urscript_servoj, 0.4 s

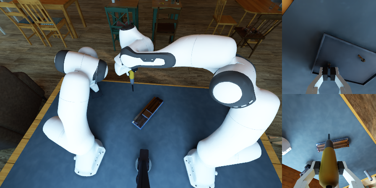R joints 11 20 44 94 -15 71 15, 482 123 353, 0 0 -100, 68 -73 0, 34. L joints 21 41 -35 123 47 31 93, 576 526 20, 0 0 -100, -60 -80 0, 5. Camera -87 7 904, 58 5 -81, 9 -100 0
servoj([0.2001, 0.3558, 0.7612, 1.6485, -0.2577, 1.2383, 0.2606]) # right
rq_move(147) # right
servoj([0.3668, 0.7078, -0.6088, 2.1497, 0.8247, 0.5341, 1.6269]) # left
rq_move(238) # left

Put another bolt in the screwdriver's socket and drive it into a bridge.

servoj([0.2003, 0.3553, 0.7613, 1.6465, -0.2573, 1.2406, 0.2610]) # right
rq_move(255) # right
servoj([0.3606, 0.7151, -0.5993, 2.1489, 0.8340, 0.5265, 1.6204]) # left
rq_move(230) # left
